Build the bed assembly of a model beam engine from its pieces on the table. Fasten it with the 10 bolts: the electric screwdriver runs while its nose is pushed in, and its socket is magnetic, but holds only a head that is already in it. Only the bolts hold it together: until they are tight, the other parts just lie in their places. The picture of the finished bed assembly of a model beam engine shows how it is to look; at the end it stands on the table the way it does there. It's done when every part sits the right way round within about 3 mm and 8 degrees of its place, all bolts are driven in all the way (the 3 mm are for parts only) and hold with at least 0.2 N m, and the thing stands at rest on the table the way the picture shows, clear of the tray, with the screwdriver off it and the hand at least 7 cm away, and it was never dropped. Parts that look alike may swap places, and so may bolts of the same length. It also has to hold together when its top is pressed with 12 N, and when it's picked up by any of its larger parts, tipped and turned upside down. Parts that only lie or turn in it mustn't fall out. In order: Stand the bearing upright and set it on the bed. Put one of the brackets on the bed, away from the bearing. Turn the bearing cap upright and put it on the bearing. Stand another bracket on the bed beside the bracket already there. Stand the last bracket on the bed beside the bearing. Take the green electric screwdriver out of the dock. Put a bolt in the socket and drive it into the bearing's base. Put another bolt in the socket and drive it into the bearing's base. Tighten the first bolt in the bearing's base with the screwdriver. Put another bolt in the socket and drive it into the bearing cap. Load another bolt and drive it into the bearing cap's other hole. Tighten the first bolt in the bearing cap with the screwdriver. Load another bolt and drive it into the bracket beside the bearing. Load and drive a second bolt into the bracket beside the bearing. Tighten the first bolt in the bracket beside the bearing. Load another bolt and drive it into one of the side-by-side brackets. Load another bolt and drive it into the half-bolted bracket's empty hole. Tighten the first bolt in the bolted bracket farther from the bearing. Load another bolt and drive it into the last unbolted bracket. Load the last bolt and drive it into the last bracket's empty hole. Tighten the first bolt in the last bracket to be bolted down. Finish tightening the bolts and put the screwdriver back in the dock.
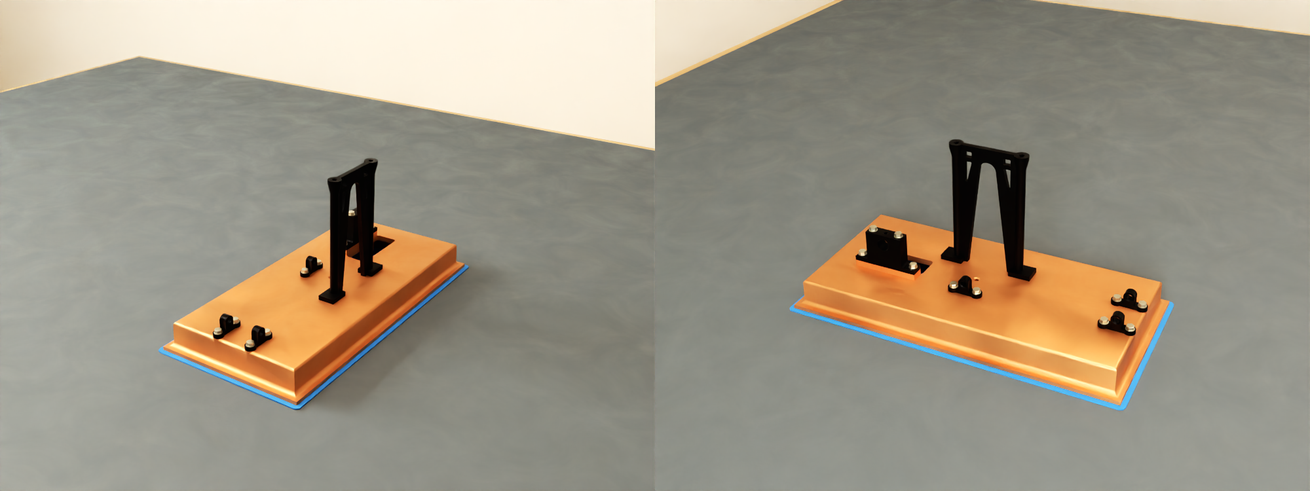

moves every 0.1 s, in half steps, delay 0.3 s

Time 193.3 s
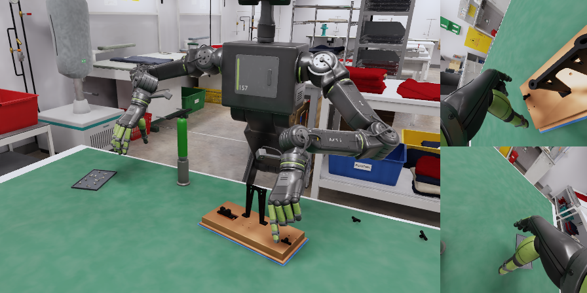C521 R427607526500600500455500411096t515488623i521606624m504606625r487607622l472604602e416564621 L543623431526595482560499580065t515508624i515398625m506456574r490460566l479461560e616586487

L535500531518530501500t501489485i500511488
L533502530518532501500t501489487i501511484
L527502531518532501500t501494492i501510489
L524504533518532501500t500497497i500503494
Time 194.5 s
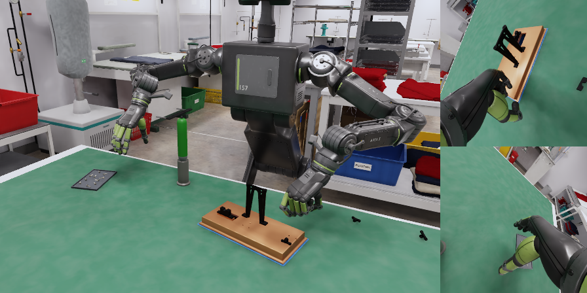C521 R427607526500600500455500411096t515488623i521606624m504606625r487607622l472604602e416564621 L557627451517598504597482519017t517475605i517429607m506456571r490460563l479461557e635574492

L508504536518532501500r500500501l500500501
L506504536518532501500e489502492
L503504537516532501500
L501504537516532501500
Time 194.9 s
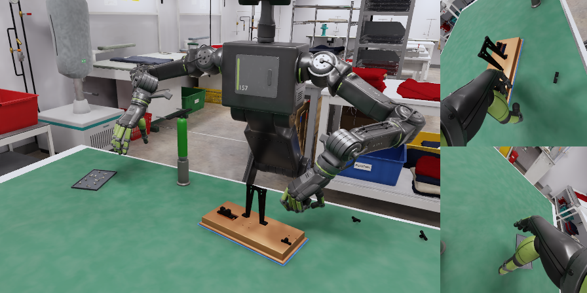C521 R427607525500600500455500411096t515488623i521606624m504606625r487607622l472604602e416564621 L559628458518598512598482496024t516480607i517426608m506456574r490460565l479461559e634575492

L499504536518532501500
L499506536518530501500
L495504538518530501500
L491504539518532501500
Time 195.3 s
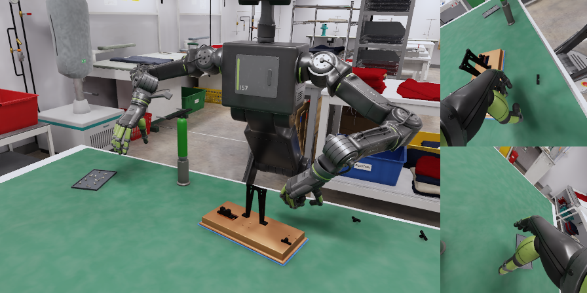C521 R427607526500600500455500411096t515488623i521606624m504606625r487607622l472604602e416564621 L559629466521596520594485470024t516480607i517426608m506456574r490460566l479461560e631576491

L485502540518532501500
L483502540516530501500
L483508540516530501500
L483516538516528501500
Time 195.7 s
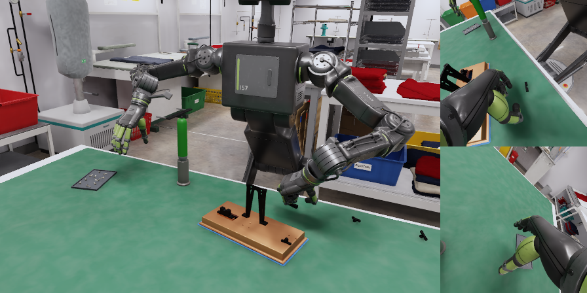C521 R427607526500600500455500411096t515488623i521606624m504606625r487607622l472604602e416564621 L557630475526592528582493444024t516480607i517426608m506456574r490460566l479461560e623581488

L489524528510520500500
L497532514
L501524504
hold
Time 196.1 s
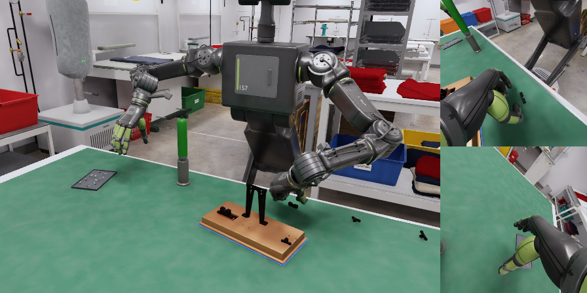C521 R427607526500600500455500411096t515488623i521606624m504606625r487607622l472604602e416564621 L554633483532589531570500429024t516480607i517426608m506456574r490460566l479461560e617584487

L502500500
L502500500500500500500
hold
hold
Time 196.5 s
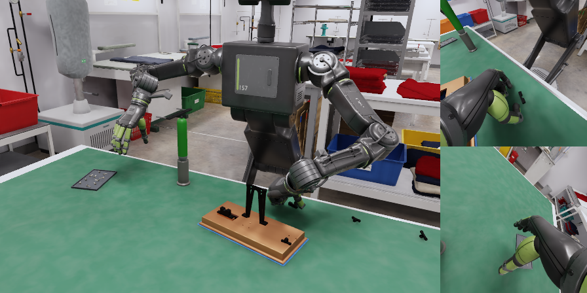C521 R427607526500600500455500411096t515488623i521606624m504606625r487607622l472604602e416564621 L554637484532589531569500428024t516480607i517426608m506456574r490460566l479461560e615587487

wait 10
L504498503
L507502505
L509504508
L509504508500498500500
